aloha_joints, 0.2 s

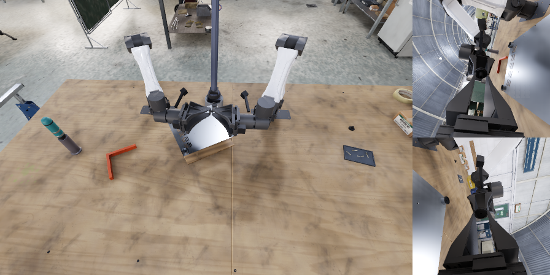R joints 26 -4 149 -56 32 91, 271 -9 206, 10 100 1, 0 -1 100, 26. L joints 23 -2 146 -54 23 90, 272 20 206, 0 -100 0, -1 0 -100, 22. Camera 806 51 719, -62 -8 -78, -8 100 -4
[0.405, -0.031, 2.548, -0.948, 0.408, 1.577, 0.30, 0.458, -0.071, 2.595, -0.970, 0.554, 1.582, 0.34]

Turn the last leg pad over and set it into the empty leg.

[0.380, -0.034, 2.552, -0.949, 0.379, 1.578, 0.30, 0.435, -0.078, 2.598, -0.960, 0.532, 1.571, 0.31]
